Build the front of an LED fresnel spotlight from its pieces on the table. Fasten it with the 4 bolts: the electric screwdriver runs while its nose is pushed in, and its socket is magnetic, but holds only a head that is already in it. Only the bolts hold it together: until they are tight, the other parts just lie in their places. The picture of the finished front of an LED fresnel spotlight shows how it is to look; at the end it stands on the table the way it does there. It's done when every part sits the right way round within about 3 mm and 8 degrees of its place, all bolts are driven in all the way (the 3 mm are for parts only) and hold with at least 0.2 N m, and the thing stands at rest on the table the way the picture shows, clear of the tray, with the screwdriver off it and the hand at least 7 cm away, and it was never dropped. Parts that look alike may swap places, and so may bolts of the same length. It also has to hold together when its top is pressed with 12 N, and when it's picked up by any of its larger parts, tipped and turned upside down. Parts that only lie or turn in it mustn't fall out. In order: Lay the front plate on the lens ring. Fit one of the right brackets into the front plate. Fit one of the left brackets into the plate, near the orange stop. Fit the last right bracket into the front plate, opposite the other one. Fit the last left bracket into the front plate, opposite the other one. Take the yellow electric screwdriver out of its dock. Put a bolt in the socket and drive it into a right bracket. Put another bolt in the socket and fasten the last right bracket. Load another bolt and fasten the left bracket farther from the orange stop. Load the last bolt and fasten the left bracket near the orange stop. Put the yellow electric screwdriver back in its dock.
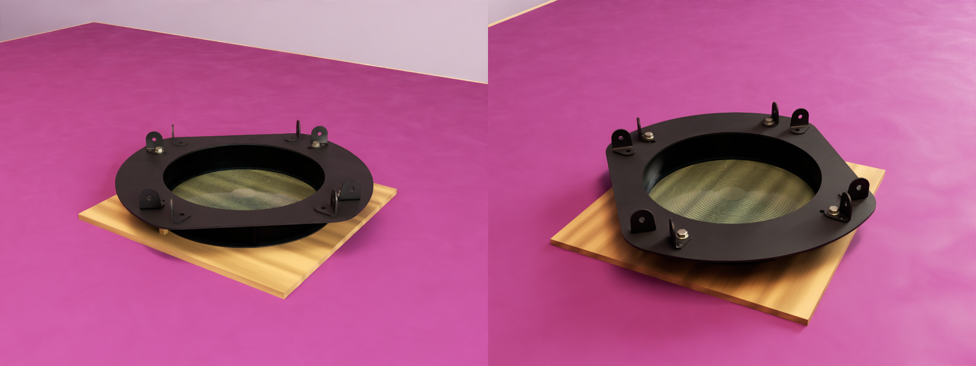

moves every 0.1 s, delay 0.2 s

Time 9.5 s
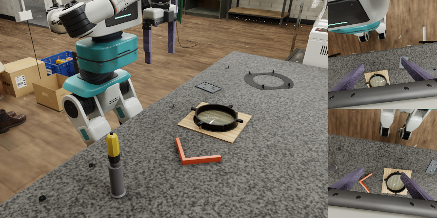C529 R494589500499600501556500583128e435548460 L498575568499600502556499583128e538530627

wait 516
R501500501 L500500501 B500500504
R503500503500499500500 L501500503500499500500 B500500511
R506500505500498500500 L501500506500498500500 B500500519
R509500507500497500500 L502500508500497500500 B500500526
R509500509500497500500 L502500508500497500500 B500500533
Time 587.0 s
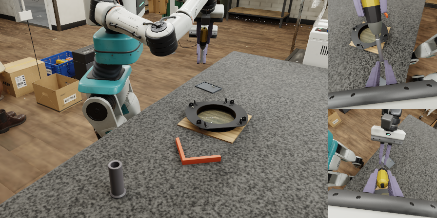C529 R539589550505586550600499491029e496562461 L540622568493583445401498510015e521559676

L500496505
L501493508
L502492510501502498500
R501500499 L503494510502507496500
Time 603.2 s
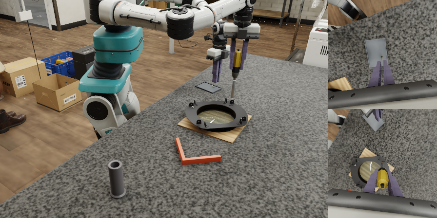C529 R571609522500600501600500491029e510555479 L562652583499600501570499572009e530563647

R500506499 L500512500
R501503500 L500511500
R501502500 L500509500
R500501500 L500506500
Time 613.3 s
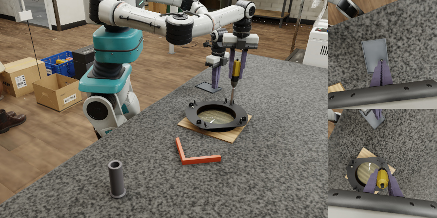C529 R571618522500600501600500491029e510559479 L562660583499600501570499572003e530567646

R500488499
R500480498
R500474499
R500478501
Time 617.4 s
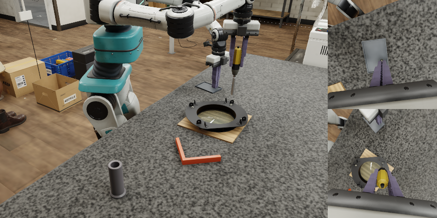C529 R569605524501600504600499491029e509554477 L562658583499600501570499572003e530565646

R473485525512500499500 L496478500498492501500
R470483528514500500500 L495481499495487501500
R469484528515500500500 L493486497494483502500
R470483527514500499500 L493487497492479503500
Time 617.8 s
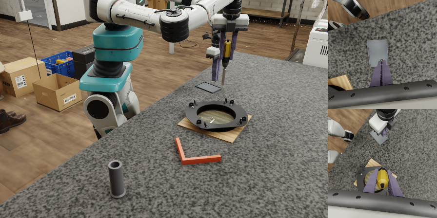C529 R558599534503598521600499491029e504555470 L560649583499600498561503579003e530560651

R471483526514500499500 L493489497492476504500
R473484525514499499500 L492491498491476505500
R477487521512499500500 L492491498491476506500
R482490515509500500500 L492490498491476506500
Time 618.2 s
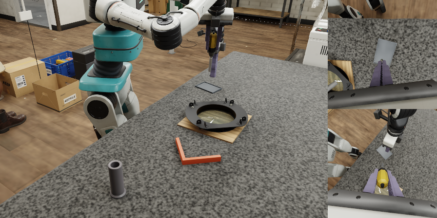C529 R545593545505591541600499491029e498559463 L557644582496599485530516594003e528560659

R487493510506500500500 L492490497492476507500
R493495506 L491490497492476508500
R497498503501500500500 L491491498492476509500
L492491498491477510500
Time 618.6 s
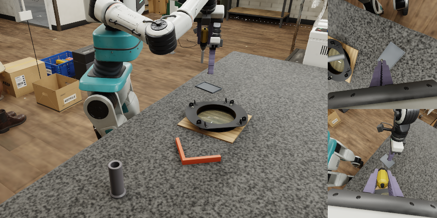C529 R539589550505587549600499490029e495561461 L553639580495596471492528596003e524561667

L493490498491477511500
L493489498492478511500
L492489498492478512500
L493489498492478512500
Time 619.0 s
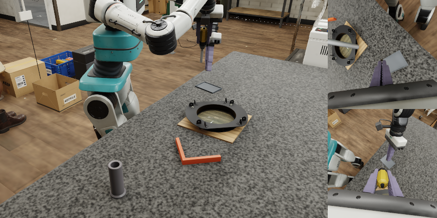C529 R539589550505587550600499490029e495561461 L550635580493590457455536582003e520563675

L493490499492479513500
L492489499492479514500
L492488498492480515500
L492489497493481516500
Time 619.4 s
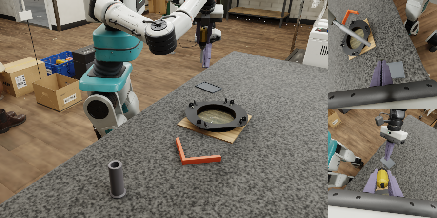C529 R539589550505587550600499490029e495561461 L547630579493583444425532558003e515564682

L493489498493481517500
L492490498492481517500
L492490498492482516500
L493492495494485514500
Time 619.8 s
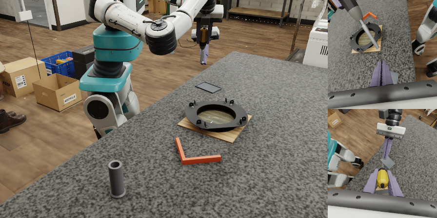C529 R539590550505587550600499490029e495561461 L543625578491574433406515530003e511566687

L494497492495489512500
L495501489496492509500e502502499
Re500498498 L497503488
L498503488499498501500
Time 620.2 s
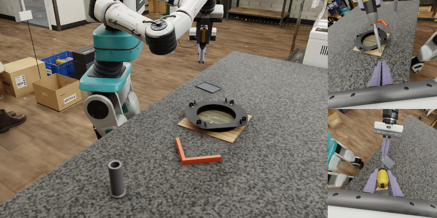C529 R539590550505587550600499490029e496561461 L541624574491567426401499511003e509567689

L498503491
L498502495500500500500
L499501498
L500500500
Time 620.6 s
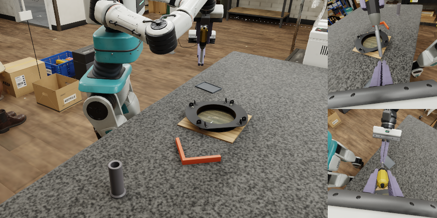C529 R539589550505587550600499490029e496560461 L540625570492566425400498510003e511568687

hold
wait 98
L500499498
L500498497
L500497496
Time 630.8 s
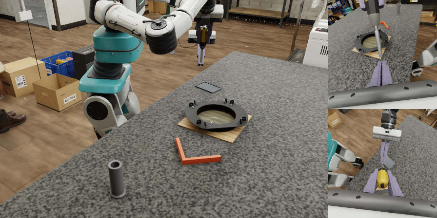C529 R539589550505587550600499490029e496560461 L540625570492566426400498510003e511568686

L499496496
L499496497
L500497498
L500497498
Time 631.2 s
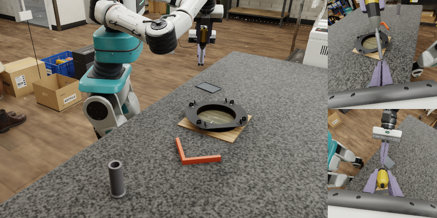C529 R539589550505587550600499490029e496560461 L540623569492566426400498510003e512567686

L499496498
L499495498
hold
L499495497
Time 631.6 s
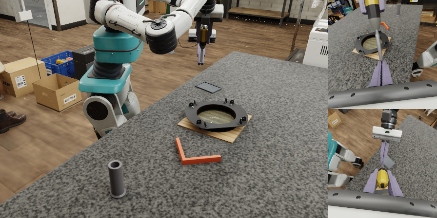C529 R539589550505587550600499490029e496560460 L540623568492567426400498510003e512567685

L499494497
L500493496
L500493495
hold
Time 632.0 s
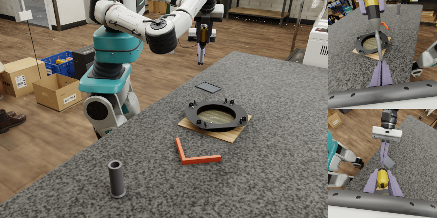C529 R539589550505587550600500491029e496560460 L539622568492567426400498509003e513566685

L500496498
L501497499
L501499499
R500502501 L501500499
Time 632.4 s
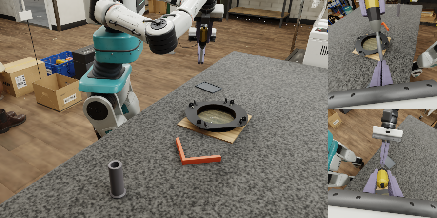C529 R539589550505587550600500491029e496560460 L540621568491567426401498510002e513566685

L501500500
hold
hold
L500499499
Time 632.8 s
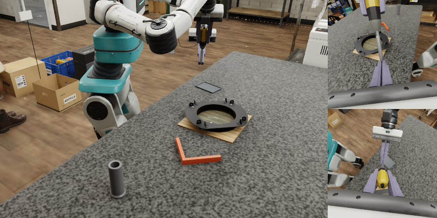C529 R539589550505587550600499490029e496560460 L540622568491567426401498510002e513567685

hold
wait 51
L500499499499500500514
L500499499499500500511
hold
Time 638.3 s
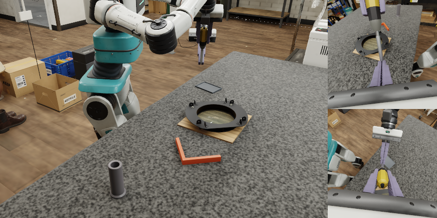C529 R539589550506587549600499490029e496560460 L540622568492566426400498510002e513567685

hold
L500500501
L500500503
L500499507
